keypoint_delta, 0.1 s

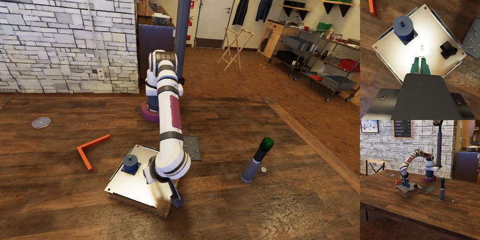R -37 496 307, -22 90 39, 87 0 48, 6. Camera 1329, 7 62 78, 99 -11 0

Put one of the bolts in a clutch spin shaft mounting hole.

R500503500505500503495500497
